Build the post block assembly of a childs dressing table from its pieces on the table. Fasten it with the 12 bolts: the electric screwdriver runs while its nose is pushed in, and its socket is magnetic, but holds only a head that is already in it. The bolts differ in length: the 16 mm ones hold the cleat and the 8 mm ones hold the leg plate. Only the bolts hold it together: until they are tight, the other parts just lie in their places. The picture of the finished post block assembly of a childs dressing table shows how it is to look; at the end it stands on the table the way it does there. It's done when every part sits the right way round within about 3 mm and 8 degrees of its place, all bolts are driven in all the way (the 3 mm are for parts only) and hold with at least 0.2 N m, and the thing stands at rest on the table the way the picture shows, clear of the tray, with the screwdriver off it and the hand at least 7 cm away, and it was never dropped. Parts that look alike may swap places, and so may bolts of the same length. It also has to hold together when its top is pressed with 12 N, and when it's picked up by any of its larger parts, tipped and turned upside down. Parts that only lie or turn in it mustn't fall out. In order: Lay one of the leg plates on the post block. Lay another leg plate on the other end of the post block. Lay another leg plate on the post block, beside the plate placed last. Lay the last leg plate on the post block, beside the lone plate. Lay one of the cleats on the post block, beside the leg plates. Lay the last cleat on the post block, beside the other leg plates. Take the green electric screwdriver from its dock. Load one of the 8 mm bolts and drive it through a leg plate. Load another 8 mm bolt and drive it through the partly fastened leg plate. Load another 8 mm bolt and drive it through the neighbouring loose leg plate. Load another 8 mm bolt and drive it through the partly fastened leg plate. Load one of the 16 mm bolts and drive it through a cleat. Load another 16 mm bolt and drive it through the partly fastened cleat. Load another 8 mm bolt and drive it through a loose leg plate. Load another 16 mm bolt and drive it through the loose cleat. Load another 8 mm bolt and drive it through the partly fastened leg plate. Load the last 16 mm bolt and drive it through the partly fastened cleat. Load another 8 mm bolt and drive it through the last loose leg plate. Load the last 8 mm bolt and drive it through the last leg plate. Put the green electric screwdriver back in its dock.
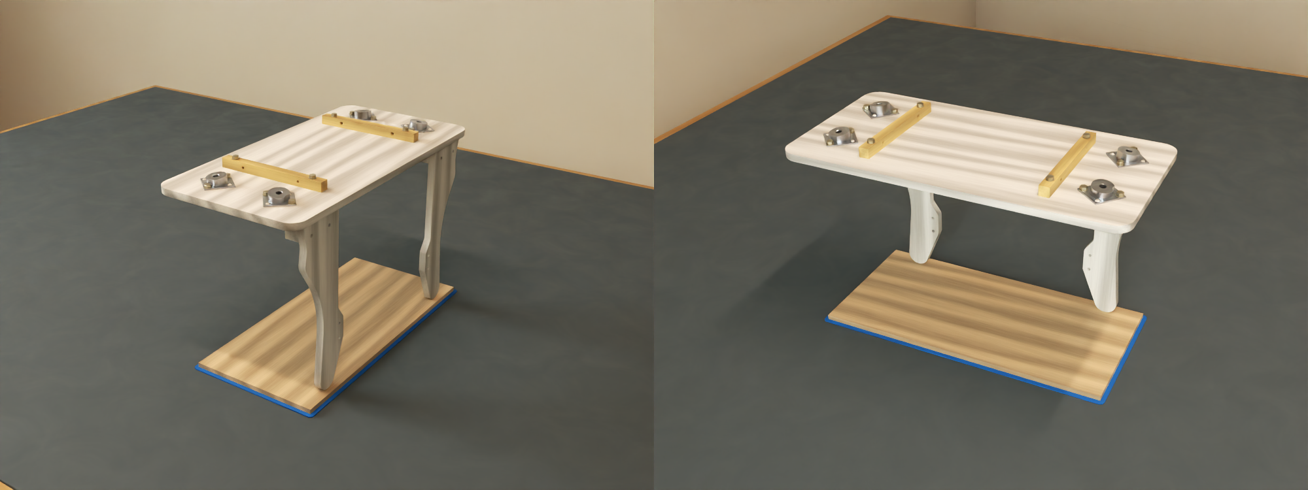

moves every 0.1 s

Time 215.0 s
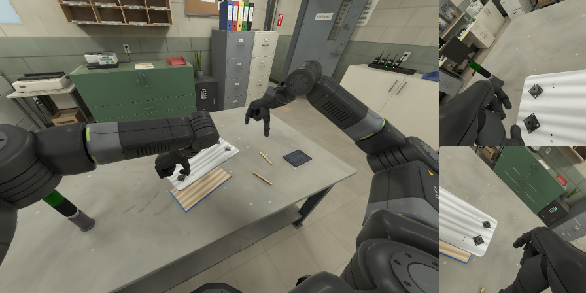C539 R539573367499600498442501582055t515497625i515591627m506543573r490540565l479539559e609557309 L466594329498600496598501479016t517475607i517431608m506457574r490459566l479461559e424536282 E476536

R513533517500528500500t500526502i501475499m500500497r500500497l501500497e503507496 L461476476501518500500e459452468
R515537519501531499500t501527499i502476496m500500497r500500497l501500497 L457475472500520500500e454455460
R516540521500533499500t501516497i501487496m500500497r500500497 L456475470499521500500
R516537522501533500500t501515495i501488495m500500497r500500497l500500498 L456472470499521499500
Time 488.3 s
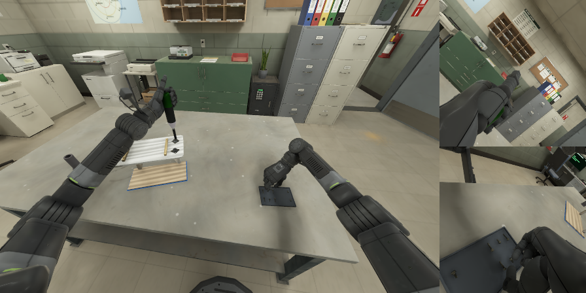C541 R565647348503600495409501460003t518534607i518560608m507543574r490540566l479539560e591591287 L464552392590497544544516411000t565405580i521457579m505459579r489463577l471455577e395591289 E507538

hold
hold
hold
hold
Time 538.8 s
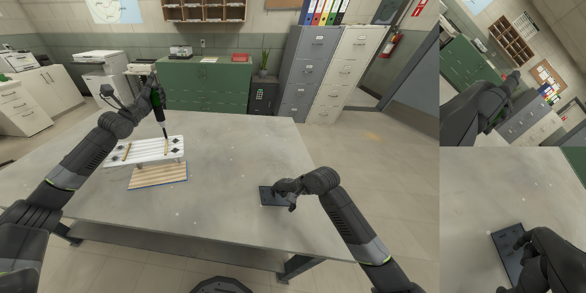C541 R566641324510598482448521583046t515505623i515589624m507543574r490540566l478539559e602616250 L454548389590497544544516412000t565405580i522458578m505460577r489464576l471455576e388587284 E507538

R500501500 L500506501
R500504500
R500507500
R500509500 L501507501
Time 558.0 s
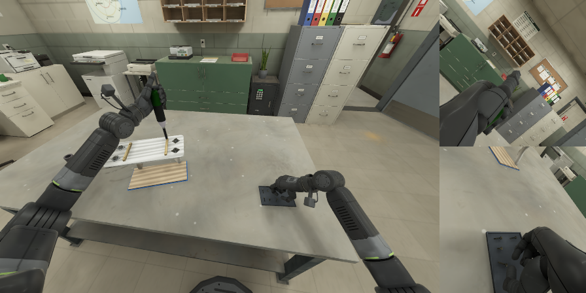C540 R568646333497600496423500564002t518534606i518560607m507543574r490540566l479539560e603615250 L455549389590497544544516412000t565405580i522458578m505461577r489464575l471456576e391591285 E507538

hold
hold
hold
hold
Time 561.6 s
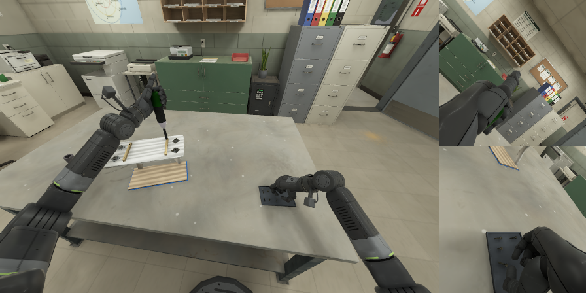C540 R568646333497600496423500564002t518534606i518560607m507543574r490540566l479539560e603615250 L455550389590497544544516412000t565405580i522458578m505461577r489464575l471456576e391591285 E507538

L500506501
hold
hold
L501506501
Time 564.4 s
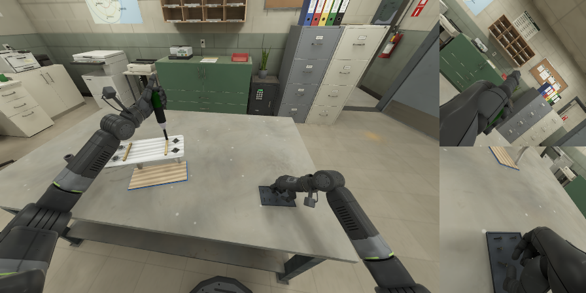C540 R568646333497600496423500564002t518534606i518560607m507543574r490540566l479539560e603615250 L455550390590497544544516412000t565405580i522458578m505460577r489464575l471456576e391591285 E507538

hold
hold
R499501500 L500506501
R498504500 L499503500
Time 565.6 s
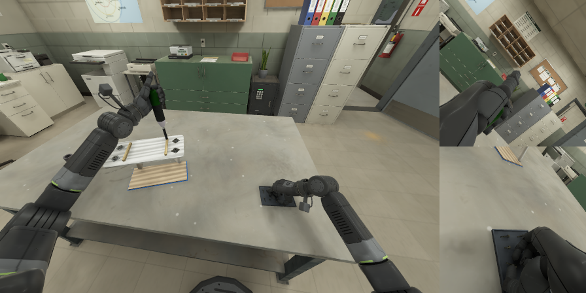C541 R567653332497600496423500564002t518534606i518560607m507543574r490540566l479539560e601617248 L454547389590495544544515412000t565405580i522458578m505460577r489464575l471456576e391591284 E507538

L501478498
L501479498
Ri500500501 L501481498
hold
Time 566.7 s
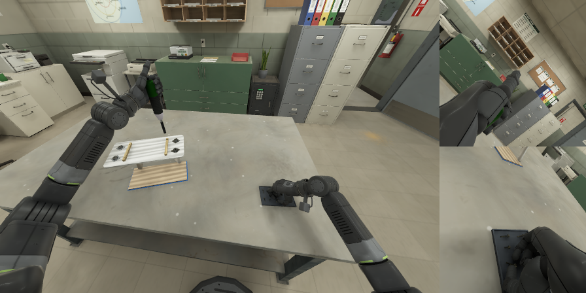C541 R567653333497600496423500564002t518534606i518559607m507543574r490540566l479539559e601617248 L454540389590495544544515412000t565405580i522458578m505460577r489464575l471456576e391588287 E507538

Rt500504498
Rt500503499i500497499m500500497r500500497l501500497
R500500499i500498500m500500497r500500497l500500498
R500501499i500499501m500500497r500500497l500500498
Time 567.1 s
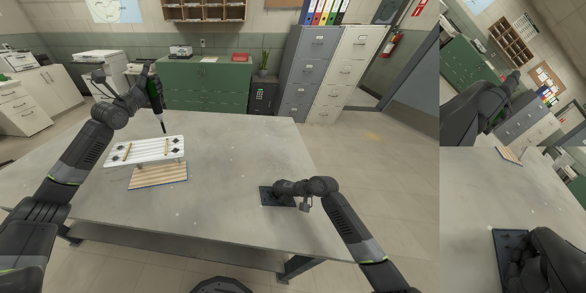C541 R567653332497600496423500564000t518539604i519555606m507543570r491540562l479539556e601617248 L454540389590495544544515412000t565405580i522458578m505460577r489464575l471456576e391588287 E507538

Rt500501500i500499500m500500497r500500497l500500498
Ri500499501m500500497r500500497l500501498
Rt500502500i500498500m500500497r499501498l500501498
R501501498r499501498l500501498
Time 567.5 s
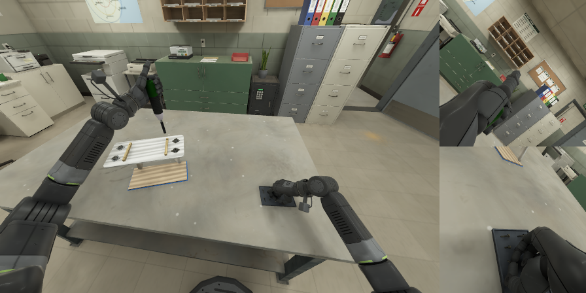C541 R567653333497600496423500564000t518539604i519554606m507543566r490540559l479540553e601617248 L454540389590495544544515412000t565405580i522458578m505460577r489464575l471456576e391588287 E507538

Rt500502500m500501498
Ri500498500r500501498l500501499
Rm500501498l500501499
Rm500501499r500502499
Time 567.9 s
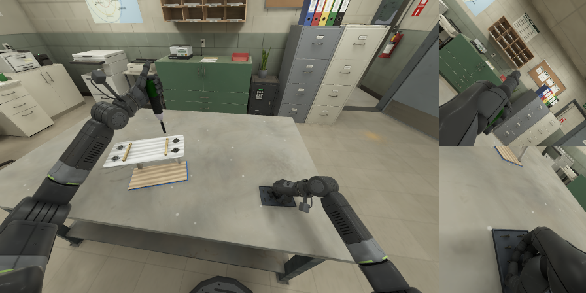C541 R567653333497600496423500564000t518540605i519554606m507544564r490541557l478541551e601617248 L454540389590495544544515412000t565405580i522458578m505460577r489464575l471456576e391588287 E507538

Rt500502500
hold
Rt500502499
Ri500497499
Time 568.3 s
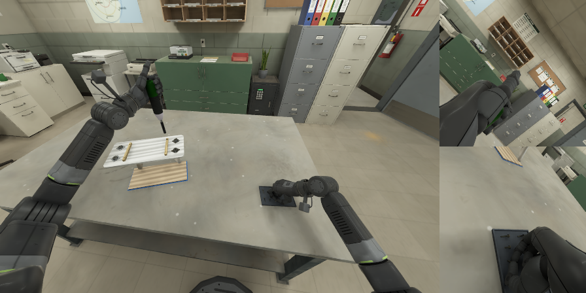C541 R567653333497600496423500564000t518541605i519554606m507545563r490542556l478542551e601617248 L454540389590495544544515412000t565405580i522458578m505460577r489464575l471456576e391588287 E507538

hold
Rt500501500i500498500
Rm500500501r500500501l500500501e510493501
Rm500500502
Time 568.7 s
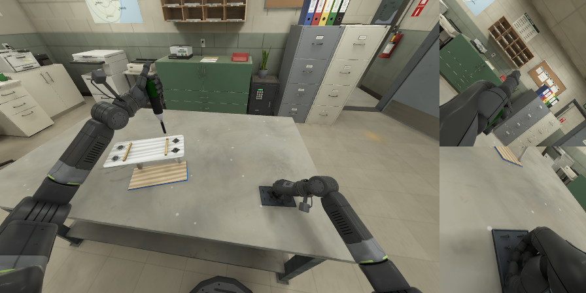C541 R567653333497600496423500564000t518540605i519554606m507545563r490542557l478542551e602616248 L454540389590495544544515412000t565405580i522458578m505460577r489464575l471456576e391588287 E507538

R501501498m500499503r500500502l501499502
Rt500502499i500497499
R501500498t500503499
Rm500500499r500500499l500500499
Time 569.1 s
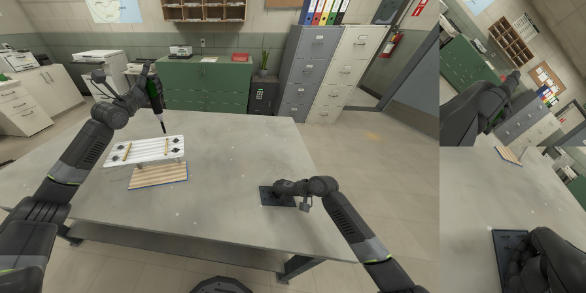C541 R567653333497600496423500564000t518540605i519554606m507544566r490542558l479541553e604615248 L454540389590495544544515412000t565405580i522458578m505460577r489464575l471456576e391588287 E507538

Rt500502499m499500500r499500500l500501500
R501500499r500500501l500500501
Rm500500501
Rt500502500
Rm500500501
hold
Rr500499500
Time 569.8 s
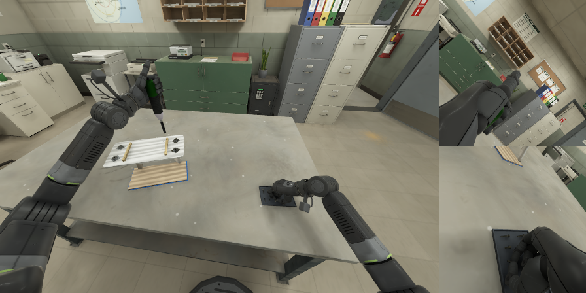C541 R567653332497600496423500564000t518541605i519554607m506544567r490542559l478541554e604615248 L454540389590495544544515412000t565405580i522458578m505460577r489464575l471456576e391588287 E507538

Re504497500
R501499499
R500498499m500500499r500501499l500500499
R500497499t500501499i500498499
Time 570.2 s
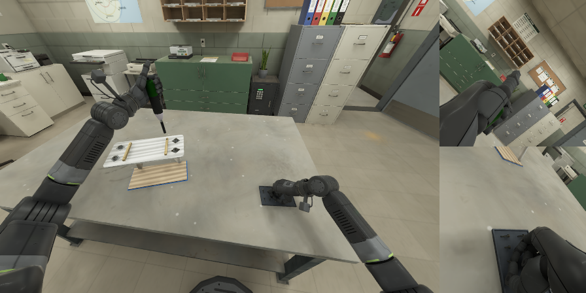C541 R567653332497600496423501564000t518541605i519554607m506544566r490542559l478541553e605614248 L454540389590495544544515412000t565405580i522458578m505460577r489464575l471456576e391588287 E507538

R500496499t500501500
R500496499 L501498498
R500497499m500500501r500499501l501500501
hold
Rm500500502
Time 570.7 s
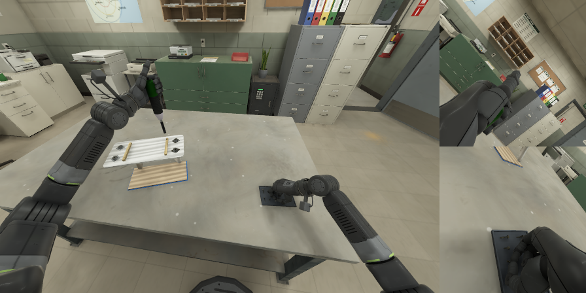C541 R566652332497600496423500564000t518541606i519554607m506544567r490541560l479541554e605614248 L454540389590495544544515412000t565405580i522458578m505460577r489464575l471456576e391588287 E507538

Ri500498499r500500501l500500501
hold
Rm500500501
Rr500500501
Rm500500501l500499501
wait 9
Rt501500500
hold
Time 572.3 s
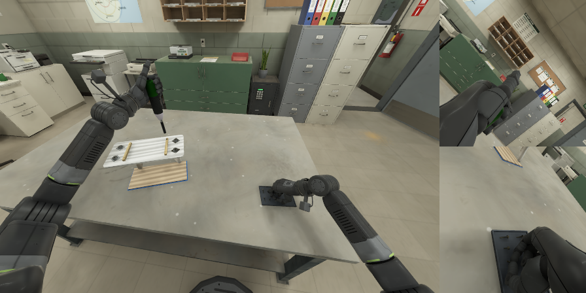C541 R566652332497600496423500564000t518541606i519554607m506543568r490541561l478540555e605614248 L454540389590495544544515412000t565405580i522458578m505460577r489464575l471456576e391588287 E507538

hold
hold
Rt499501500
hold
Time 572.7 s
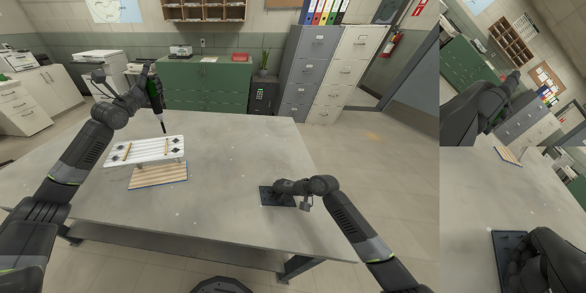C541 R566652332497600496423500564000t518540606i519554607m506543568r490541561l478540555e605614248 L454540389590495544544515412000t565405580i522458578m505460577r489464575l471456576e391588287 E507538

hold
hold
hold
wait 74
R501496499 L507498495500502501500
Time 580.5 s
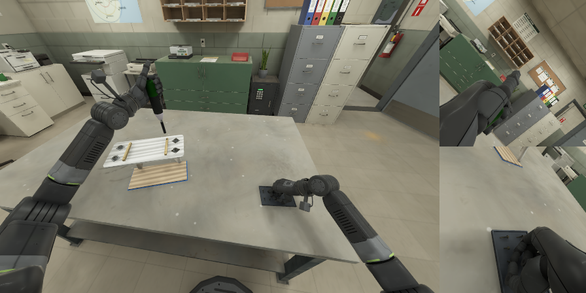C541 R566652332497600496423500564000t518540606i519554607m506543568r490541561l478540555e605614248 L454540389590495544544515411000t565405580i522458578m505460577r489464575l471456576e391588287 E507538

R501493499 L516498490500504501500
R501487499501501499500 L530498483500507501500e503501502
R500482498502502498500 L542499477500510501500
R499477497506504494500 L550499473500512501500
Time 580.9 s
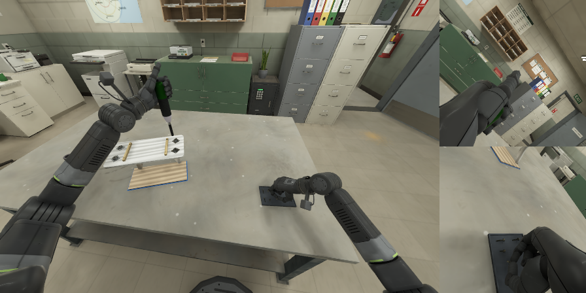C541 R566647332499600498424501565000t518540606i519554607m506543568r490541561l478540555e606613249 L466540382594495534534515407000t565405580i522458578m505460577r489464575l471456576e393589288 E507538

R498476496509506489500 L553499471500513501500
R496476495513508485500 L553498470499513501500
R495476495515509483500 L553498470499513501500e514503511
R495475495516510482500 L553499471500513501500
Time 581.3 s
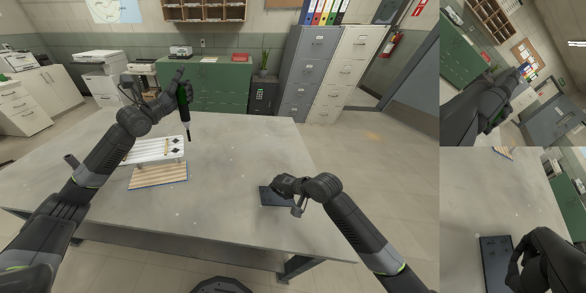C541 R565637331520597515433503574000t518540606i519554607m506543568r490541561l478540555e607613246 L487540370598495517518515403000t565405580i522458578m505461577r489464575l471456576e398592291 E507538

R494476495516510481500 L553499471500514501500
R494479495515510480500 L553500471500513501500
R494482496515509479500 L553500470500513501500
R495486497514509478500 L553499470500513501500e525502515
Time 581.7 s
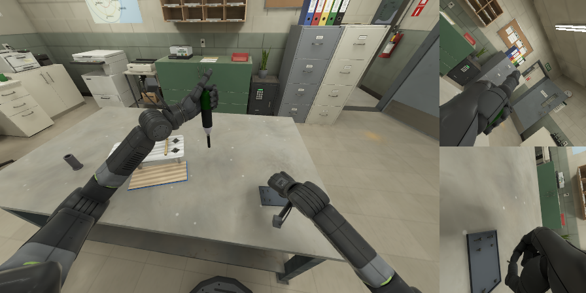C541 R564629330548583529444504582000t518540606i519554607m506543568r490541561l478540555e603616247 L507541359600495500500515401000t565405580i522458578m505461577r489464575l471456576e407594297 E507538

R495490497512509477500 L553498470500514501500
R496492497511509477500t501501500 L554499471500513501500
R496492498511508477500 L553499472500513501500
R496493498512508476500 L552499472500513501500e531497515
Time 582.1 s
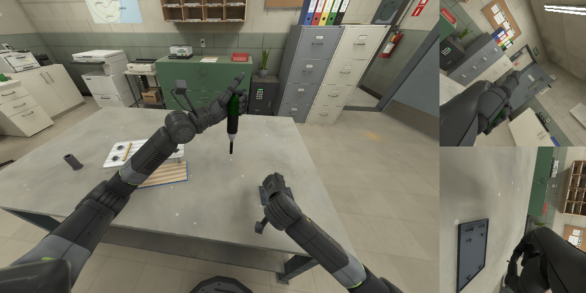C541 R563626330573559533455506589000t518541606i519554607m506543568r490541561l478540555e596619250 L528541347598495481482514403000t565405580i522458578m505461577r489464575l471456576e419595303 E507538

R496493498512508476500 L550498472500513501500
R496493498511508478500 L543499475500511501500e527494511
R496493498510508479500 L534498480501508500500
R497495498508506483500 L519498488501504500500
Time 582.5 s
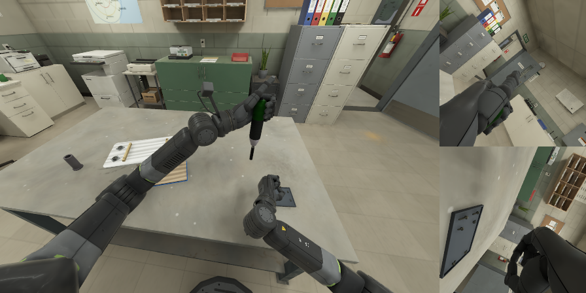C541 R562623329590530530467504594000t518541606i519553607m506543568r490541561l478540555e589621254 L544542338595495468469515406000t565405580i522458578m505461577r489464575l471456576e430593307 E507538

R498496498506505488500
R499497499503503494500 L500498499
hold
hold
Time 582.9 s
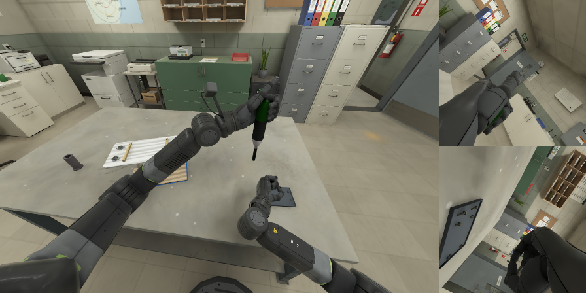C541 R561622329593522528470503595000t518541606i519553607m506543568r490541561l478540555e587622255 L545542337594495468469515406000t565405580i522458578m505461577r489464575l471456576e432593307 E507538

hold
Rt499501499
hold
L500498498501500501500
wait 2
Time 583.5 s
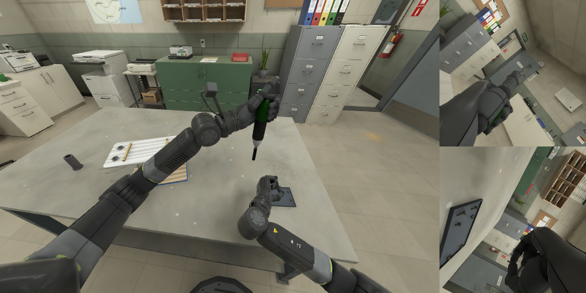C541 R561622329593522528470503595000t518540606i519553607m506543568r490541561l478540555e587622255 L545542337594495468469515406000t565405580i522458578m505461577r489464575l471456576e432593307 E507538

L499499499
hold
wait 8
L501498498
L507499496500498501500
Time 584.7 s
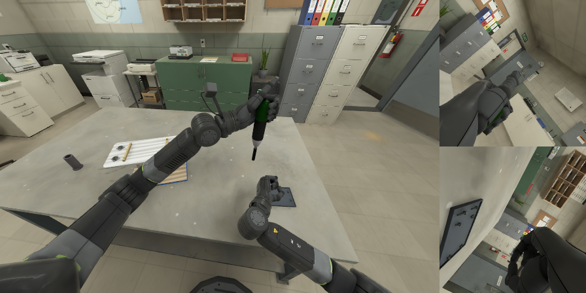C541 R562622329593522528470503595000t518540606i519553607m506543568r490541561l478540555e587622255 L545542337595495468469515406000t565405580i522458578m505461577r489464575l471456576e432593307 E507538

L516501492500495501500
L531504486501490501500
L541507483501485501500
L544511482500485500500e567535470
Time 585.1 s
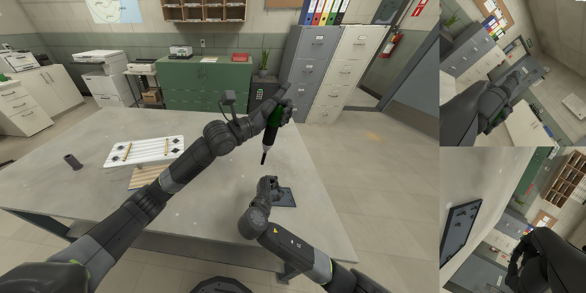C541 R562622329593522528470503595000t518540606i519553607m506543568r490541561l478540555e587622255 L556544334598496479480515403000t565405580i522458578m505461577r489464575l471456576e449603302 E507538

L541517484500488500500e550523474
L536523487500493500500e528512484
L529527490500496501500e512506491
L520528493e502505495
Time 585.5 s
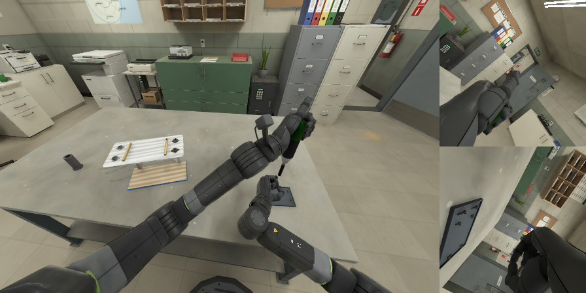C541 R561621329593522528470503595000t518540606i519553607m506543568r490541561l478540555e587622255 L570553330599495490491515402000t565405580i522458578m505461577r489464575l471456576e462610294 E507538

L512525494e497504497
L505519496e494503499
L501512498e493502500
L499506499
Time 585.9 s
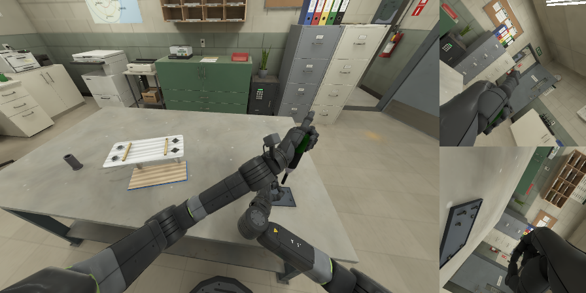C541 R561621329593522528470503595000t518540606i519553607m506543568r490541561l478540555e587622255 L574561328599495491492515401000t565405580i522458578m505461577r489464575l471456576e461612292 E507538

hold
hold
hold
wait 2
Rt501501499
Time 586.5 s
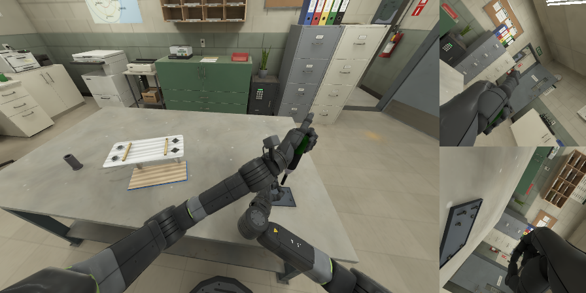C541 R561621329593522528470503595000t518540606i519553607m506543568r490541561l478540555e587622255 L574562328599495491492515401000t565405580i522458578m505461577r489464575l471456576e461612292 E507538

hold
hold
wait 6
L498499499
L497502499
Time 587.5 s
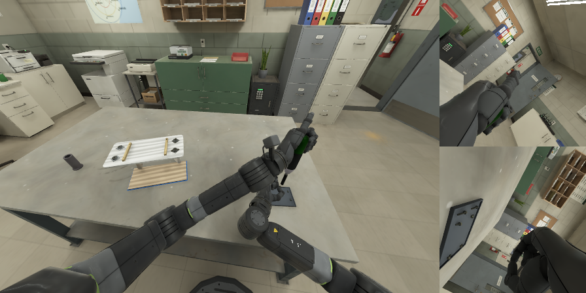C541 R561621329593522528470503595000t518540606i519553607m506543568r490541561l478540555e587622255 L574562328599495491492515401000t565405580i522458578m505461577r489464575l471456576e460612292 E507538

L497505498
L497506498e495502499
R499498499 L498504499
L499502500
